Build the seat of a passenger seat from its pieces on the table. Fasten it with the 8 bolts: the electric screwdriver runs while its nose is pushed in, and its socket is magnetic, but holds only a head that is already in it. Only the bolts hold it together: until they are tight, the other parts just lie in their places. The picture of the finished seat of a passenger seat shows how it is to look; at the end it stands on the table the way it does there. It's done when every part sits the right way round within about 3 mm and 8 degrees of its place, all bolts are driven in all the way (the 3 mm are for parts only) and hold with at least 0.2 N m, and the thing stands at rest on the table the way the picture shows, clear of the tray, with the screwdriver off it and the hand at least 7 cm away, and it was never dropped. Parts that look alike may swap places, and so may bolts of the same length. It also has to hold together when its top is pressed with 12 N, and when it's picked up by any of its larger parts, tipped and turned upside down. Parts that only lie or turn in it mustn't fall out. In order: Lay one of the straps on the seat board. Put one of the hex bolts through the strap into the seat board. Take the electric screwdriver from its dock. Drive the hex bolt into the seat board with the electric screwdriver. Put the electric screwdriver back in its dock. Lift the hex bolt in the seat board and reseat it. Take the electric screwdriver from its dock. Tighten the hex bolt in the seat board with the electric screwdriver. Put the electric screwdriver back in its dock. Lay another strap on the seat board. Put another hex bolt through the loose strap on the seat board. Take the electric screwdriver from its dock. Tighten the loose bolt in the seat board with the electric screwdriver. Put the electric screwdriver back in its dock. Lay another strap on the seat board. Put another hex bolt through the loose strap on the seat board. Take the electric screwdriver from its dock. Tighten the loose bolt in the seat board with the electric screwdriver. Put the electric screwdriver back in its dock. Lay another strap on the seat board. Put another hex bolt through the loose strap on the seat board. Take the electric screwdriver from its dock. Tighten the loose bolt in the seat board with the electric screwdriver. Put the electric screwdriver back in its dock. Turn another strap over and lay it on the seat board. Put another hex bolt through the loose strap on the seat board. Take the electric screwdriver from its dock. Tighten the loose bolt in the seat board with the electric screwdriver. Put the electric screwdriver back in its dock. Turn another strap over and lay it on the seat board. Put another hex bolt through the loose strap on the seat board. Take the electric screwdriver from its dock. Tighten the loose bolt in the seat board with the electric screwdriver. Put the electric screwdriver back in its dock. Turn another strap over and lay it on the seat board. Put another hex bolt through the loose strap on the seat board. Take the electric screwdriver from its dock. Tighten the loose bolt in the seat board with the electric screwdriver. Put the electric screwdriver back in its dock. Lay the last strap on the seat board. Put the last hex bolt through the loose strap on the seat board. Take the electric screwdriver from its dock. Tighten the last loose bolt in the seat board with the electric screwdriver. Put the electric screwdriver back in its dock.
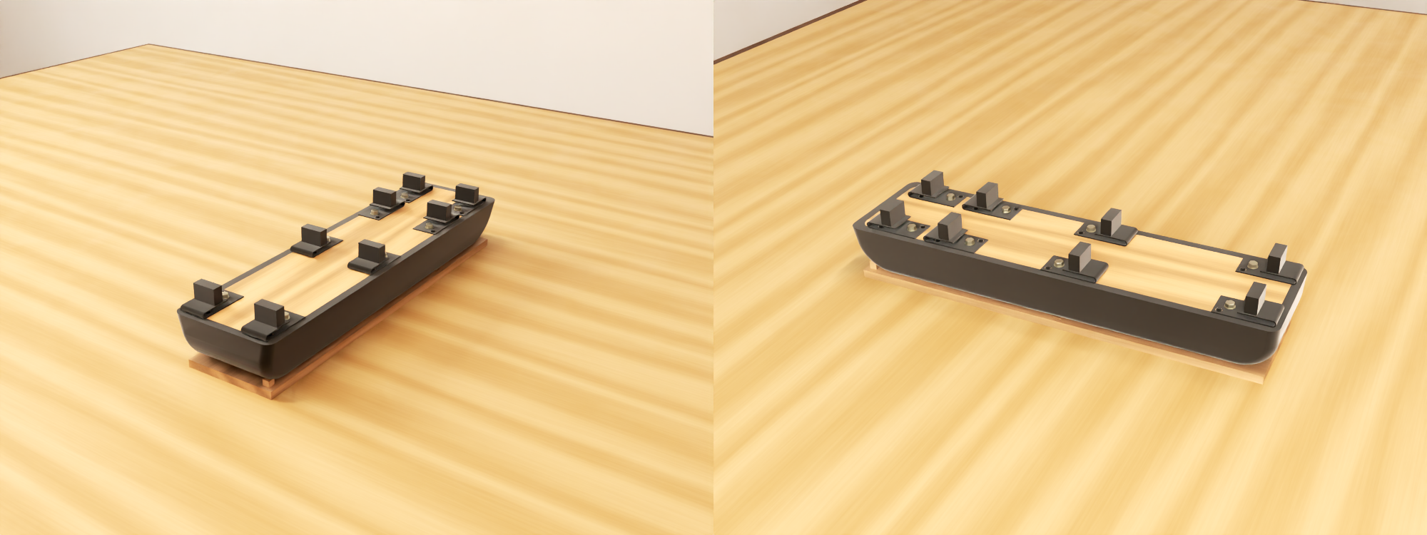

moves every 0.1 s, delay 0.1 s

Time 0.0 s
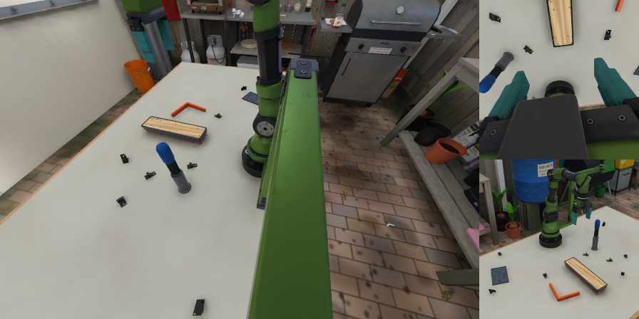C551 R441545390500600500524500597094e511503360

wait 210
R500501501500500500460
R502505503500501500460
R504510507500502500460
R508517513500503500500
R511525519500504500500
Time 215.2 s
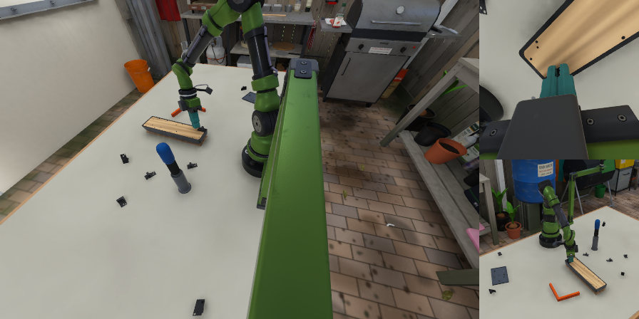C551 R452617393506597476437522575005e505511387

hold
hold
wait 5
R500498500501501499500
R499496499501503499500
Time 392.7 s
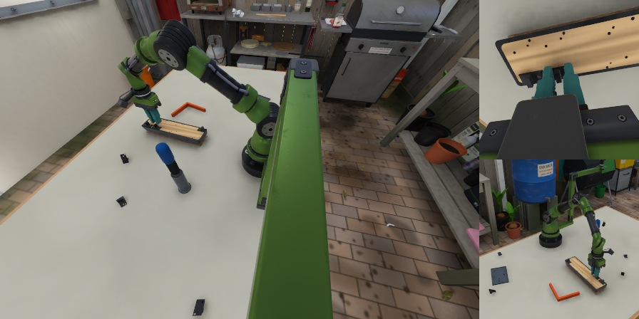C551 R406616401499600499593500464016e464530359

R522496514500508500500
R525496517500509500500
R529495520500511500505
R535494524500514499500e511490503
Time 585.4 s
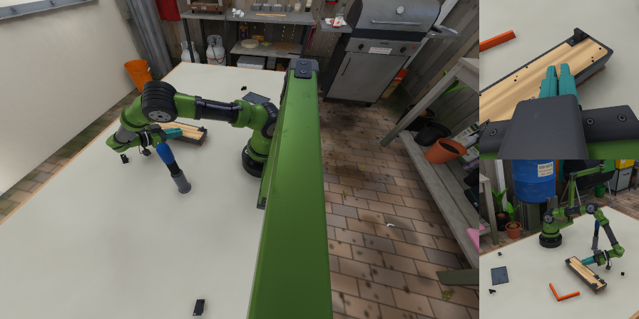C551 R435618386571534562566501425007e454551336

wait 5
R500500500500500500497
hold
hold
hold
hold
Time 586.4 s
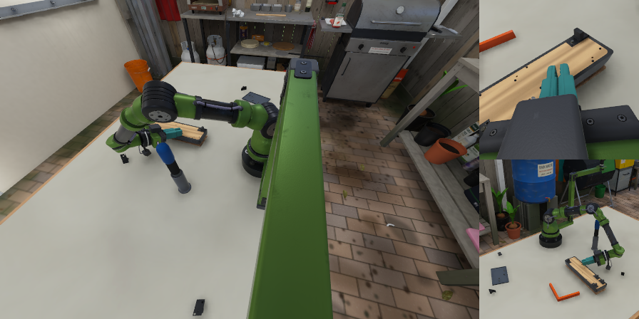C551 R435618386571534562566501425005e454551336

hold
R500500500500500500504
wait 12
R500500500500500500490
R500498500
R500495501
R497493503500501504500
R493494504501503510500
R488495507501505516500
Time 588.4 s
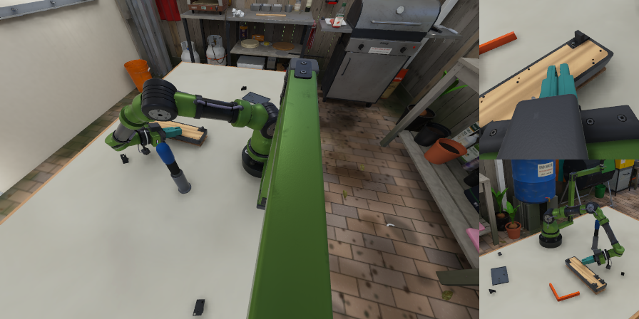C551 R435617387570536561565502424005e455549336

R486495509501506520500
R483495510500508525500
R481496511500511528500
R480497512499514529500
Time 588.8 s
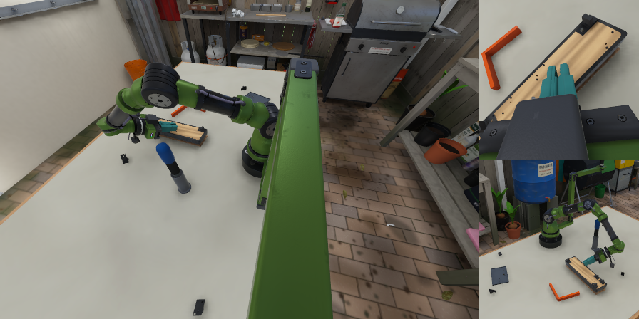C551 R429615390562555556554521419005e457542341

R479497512498515529500
R478498513497516528500
R478500513496517527500
R478500513495518526500
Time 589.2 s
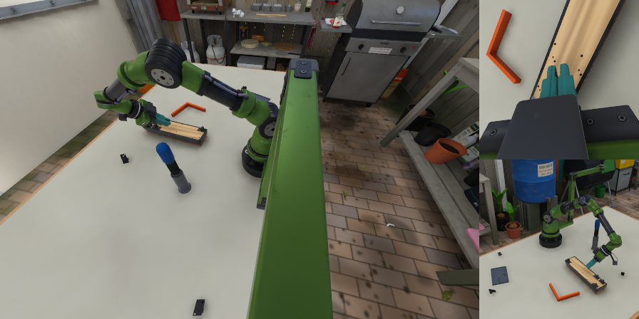C551 R420613396544579542522536409005e461534349

R478500512494519525500
R479500512492520524500e509489523
R480501512491520523500
R481501513491519521500
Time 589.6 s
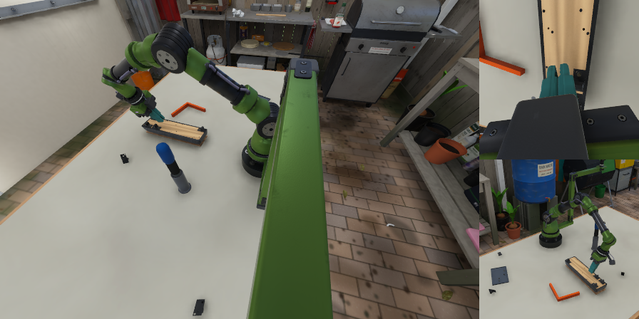C551 R411613401521595524481528406005e464530357

R483501513491517517500
R486502510491514513500
R488503507493511510500
R492504505496507506500
